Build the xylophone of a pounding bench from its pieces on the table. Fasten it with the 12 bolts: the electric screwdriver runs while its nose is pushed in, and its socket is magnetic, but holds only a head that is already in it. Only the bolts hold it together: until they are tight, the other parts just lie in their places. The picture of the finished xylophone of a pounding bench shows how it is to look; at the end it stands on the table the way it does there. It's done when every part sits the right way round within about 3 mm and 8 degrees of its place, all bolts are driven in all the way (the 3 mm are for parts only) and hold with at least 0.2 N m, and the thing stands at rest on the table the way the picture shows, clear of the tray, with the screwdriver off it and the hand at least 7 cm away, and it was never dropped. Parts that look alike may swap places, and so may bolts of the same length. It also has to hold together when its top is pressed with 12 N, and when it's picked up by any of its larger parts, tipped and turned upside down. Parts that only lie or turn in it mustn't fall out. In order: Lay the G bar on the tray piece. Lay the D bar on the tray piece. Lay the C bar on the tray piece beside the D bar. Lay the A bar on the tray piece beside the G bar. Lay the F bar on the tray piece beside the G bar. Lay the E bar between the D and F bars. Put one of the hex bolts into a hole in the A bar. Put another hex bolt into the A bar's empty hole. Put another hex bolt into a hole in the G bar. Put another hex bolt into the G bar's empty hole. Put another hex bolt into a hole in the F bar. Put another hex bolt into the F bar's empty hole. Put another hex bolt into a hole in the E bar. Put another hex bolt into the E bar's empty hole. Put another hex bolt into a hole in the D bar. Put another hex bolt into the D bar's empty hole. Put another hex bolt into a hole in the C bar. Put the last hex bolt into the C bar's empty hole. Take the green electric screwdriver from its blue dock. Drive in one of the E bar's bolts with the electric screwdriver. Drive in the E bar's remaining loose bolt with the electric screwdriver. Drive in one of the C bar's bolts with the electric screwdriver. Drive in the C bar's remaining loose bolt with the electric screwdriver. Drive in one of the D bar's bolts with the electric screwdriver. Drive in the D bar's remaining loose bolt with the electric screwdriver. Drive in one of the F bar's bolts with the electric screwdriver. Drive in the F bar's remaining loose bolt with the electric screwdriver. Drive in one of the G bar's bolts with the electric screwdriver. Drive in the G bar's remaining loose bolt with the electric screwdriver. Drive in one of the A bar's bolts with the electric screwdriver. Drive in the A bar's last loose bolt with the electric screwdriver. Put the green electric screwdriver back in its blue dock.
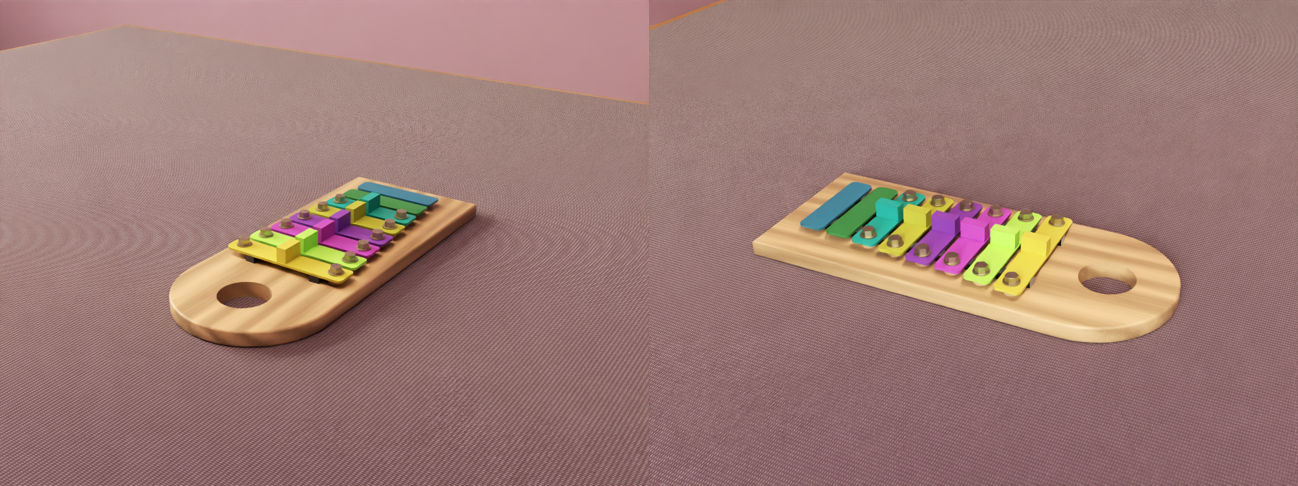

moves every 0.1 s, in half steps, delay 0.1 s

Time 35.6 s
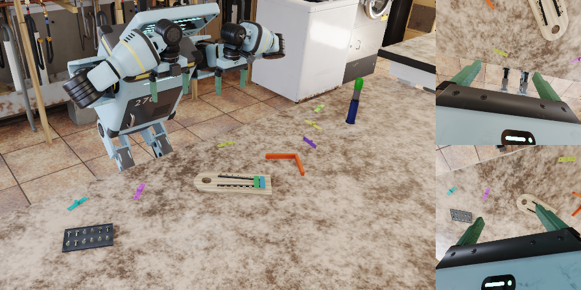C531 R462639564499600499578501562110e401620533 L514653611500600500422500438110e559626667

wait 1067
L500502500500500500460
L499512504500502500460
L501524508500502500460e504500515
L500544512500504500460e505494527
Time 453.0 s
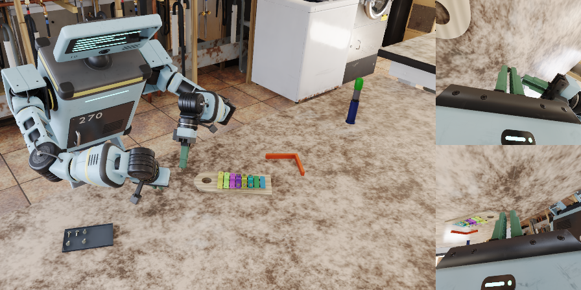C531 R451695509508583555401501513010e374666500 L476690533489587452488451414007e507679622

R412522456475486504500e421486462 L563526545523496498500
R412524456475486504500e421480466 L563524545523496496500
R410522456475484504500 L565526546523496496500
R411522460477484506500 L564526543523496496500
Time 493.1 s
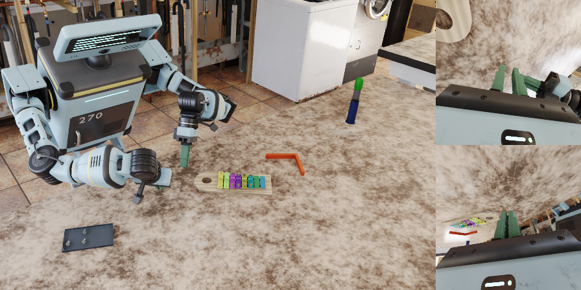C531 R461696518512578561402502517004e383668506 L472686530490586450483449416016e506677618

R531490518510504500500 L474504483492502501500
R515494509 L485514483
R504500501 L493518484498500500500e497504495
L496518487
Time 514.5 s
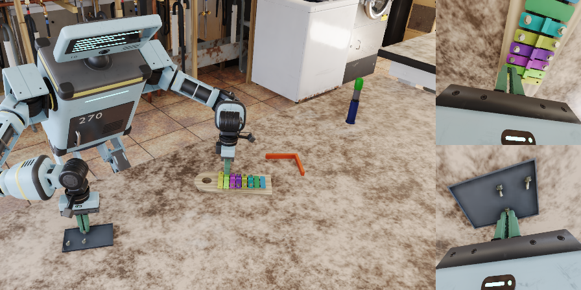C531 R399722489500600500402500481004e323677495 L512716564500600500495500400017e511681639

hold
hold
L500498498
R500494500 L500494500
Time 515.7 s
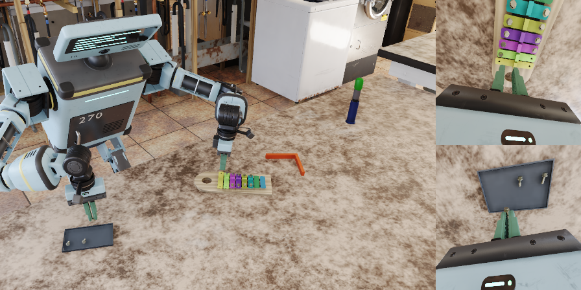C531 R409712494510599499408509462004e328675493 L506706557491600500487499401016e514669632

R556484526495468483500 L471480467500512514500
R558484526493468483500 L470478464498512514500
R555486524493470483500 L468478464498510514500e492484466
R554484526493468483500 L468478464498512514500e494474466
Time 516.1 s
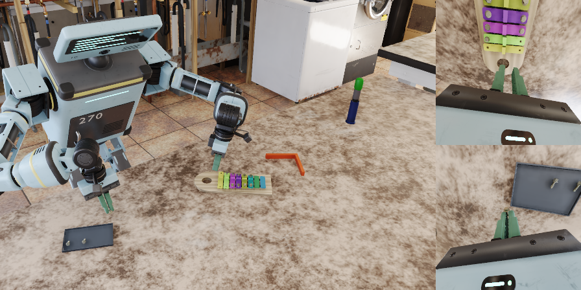C531 R421708499523597499421518441004e335676493 L499701550480598500479496402016e512666624

R554484526491470482500 L467478466498512514500
R556484526489470482500 L467478466498510514500
R557482524489470482500 L467476466498510514500
R554482526487470482500 L467478468498510514500
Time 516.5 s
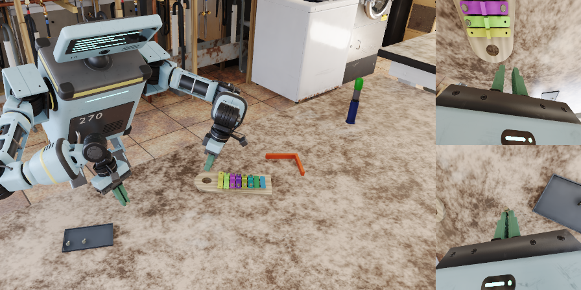C531 R433705505536593499440522423004e341677493 L492696542470595501472492404016e510663616

R554484526487470482500 L469480468498510514500
R556486528487470483500 L467480468496510513500
R556486526485472483500 L467480466496512513500
R554488526483474483500 L469480466496510513500
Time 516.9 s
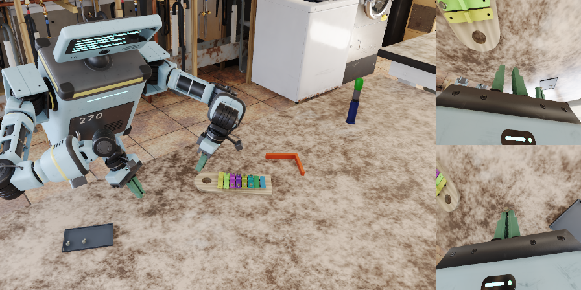C531 R445701511547588498461519410004e348677494 L486692535461592501465487407016e506662609

R556488528483472481500 L467478466495510515500
R554486528483472481500 L467478466495510515500
R552486527481474482500 L469480466496510513500
R550486527480476484500 L469482468494510513500
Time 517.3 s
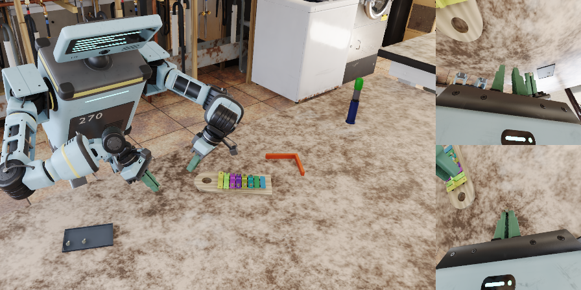C531 R457699517559581498482511402004e354678496 L479687528451587502460480410016e501661601

R547484524482478485500 L467486470494508511500e478488472
R539486519486482487500 L470492474496506510500
R528490513490488490500 L475500479497506508500
R515496507495494495500 L480514488
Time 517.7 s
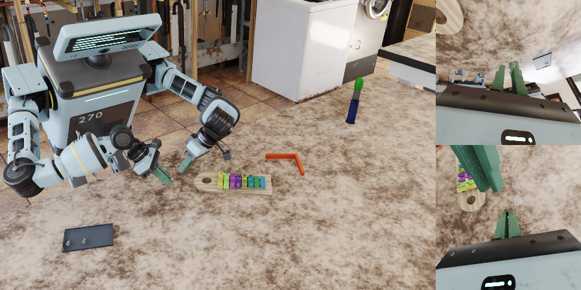C531 R465696521566575498496501400004e359678498 L472686522445583502457474414016e496659595

L483518493500500502500
L486518498
L490514498
hold
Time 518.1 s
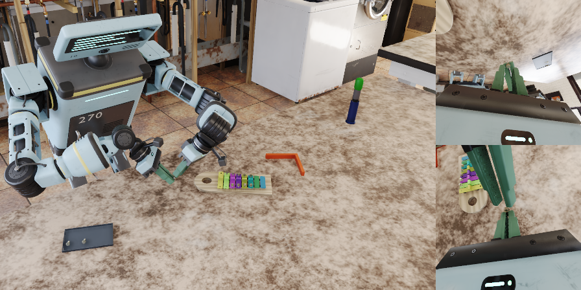C531 R466696521567574498497500400004e360678498 L469689521444583502457473414016e495662595

hold
hold
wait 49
L498506502496506499500
L496512501492510501500
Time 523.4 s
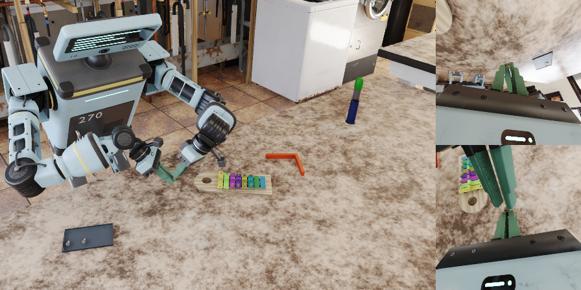C531 R466696521567574498497500400004e360678498 L469689521444583502457473414016e495662595

L494514501494508501500
L494510499
L494506499
hold
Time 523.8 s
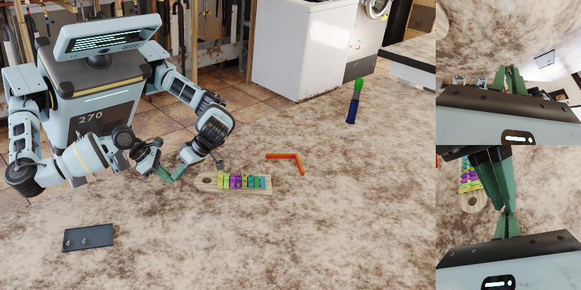C531 R466696521567574498497500400004e360678498 L468692521444583502453470417016e495664595

hold
L502500500500500500484
hold
hold
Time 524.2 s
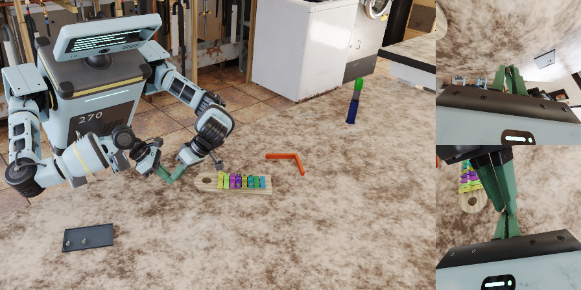C531 R466696521567574498497500400004e360678498 L468692521444583502453470417008e495664595

hold
R500500500500500500514
R500500500500500500506
hold
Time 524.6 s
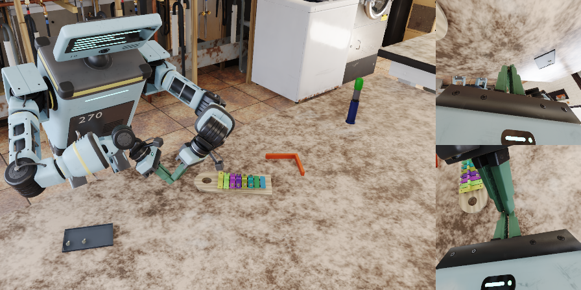C531 R466696521567574498497500400018e360678498 L468692521444583502453470417007e495664595

R496498501 L504494501
R490494500 L508490499
R480490497502502500500 L514482500500500498500
R471488493504504503500 L520474501500498498500
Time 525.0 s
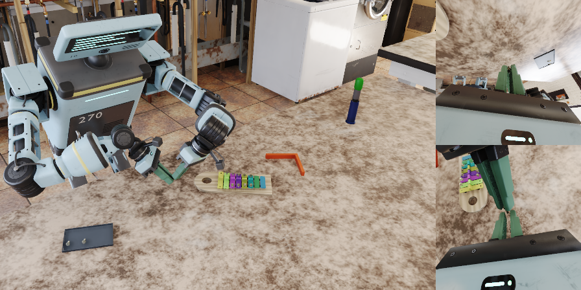C531 R464695521567574498497500400010e358677497 L469691521444583502453470417007e496663595

R461492489507508505500 L525466506503496494500
R456498482510514510500 L530464513506494491500
R453506476516518513500 L533466518506492489500e520466516
R454512470520522516500e469494489 L537472523506488487500e526460525
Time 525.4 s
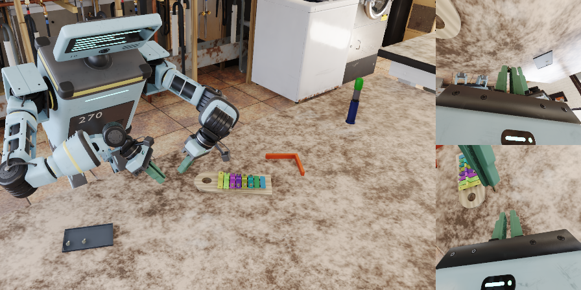C531 R456693518563578498489506401010e352677495 L475683523448586502454474415007e498657597

R455516468520526516500 L542478526507488485500
R457514466518526515500 L544480526505488485500
R457518468518526515500 L544492526505488485500e522478528
R456516470517528517500 L546498526505488485500e523472532
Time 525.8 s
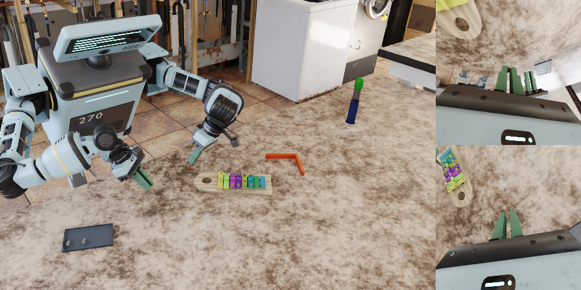C531 R446697511553585498470518406010e346676494 L484679529458591501460482410007e503651603

R454516470517528517500 L546508526507488485500
R455516468515528517500 L543516524504486487500
R453518466513530517500 L541524523504486487500
R455518468513530517500 L539528523505488485500
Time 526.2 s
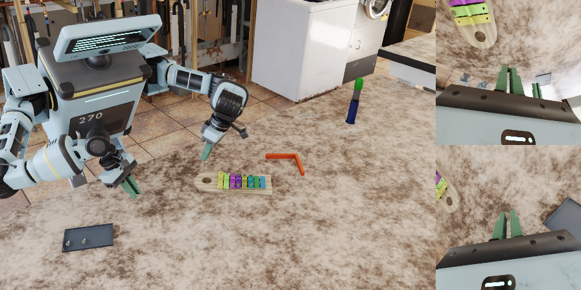C531 R436700504542591499448523418010e341675493 L493681534468595501468490406007e507649609

R455518468513530517500 L537534521503488484500
R455518466511530516500 L533538518503486484500
R456518464509530516500 L533540518503486484500e514504527
R454518464509530516500 L531542518503486484500
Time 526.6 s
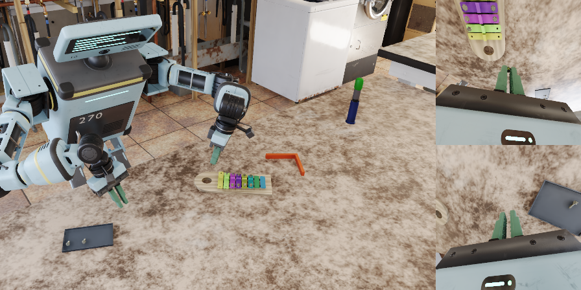C531 R427704497531595499428523434010e336675493 L501689538479598501476496403007e510651614

R451516465509530518500 L529542517501486484500
R453516467507530517500 L528544517500486486500
R455516468507532517500 L526546517500488486500
R456516470507532516500 L522546516500488486500
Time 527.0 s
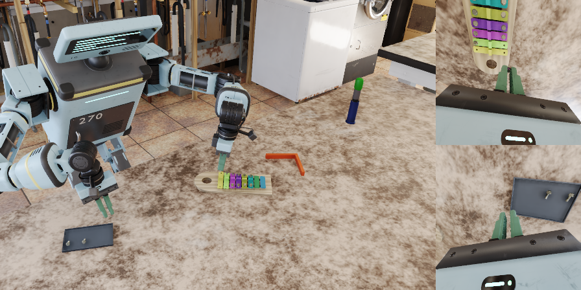C531 R416708490519598499413516454010e332675493 L507698542490599500486499401007e512654619

R457516468505530515500 L518542511500488488500
R453518466503532517500e484490499 L517542509502490490500
R458518470501530516500 L511536504501494492500
R464518473502526513500 L506532503
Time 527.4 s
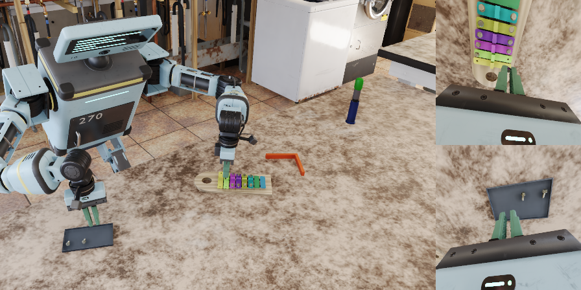C531 R407711483507600500403507477010e328673493 L511707545498600500494500400007e513657621

R471524481502518511500 L502528502498498498500
R482526487501512508500 L500520500
R493524495499506504500 L500512500500500500500
R498520500
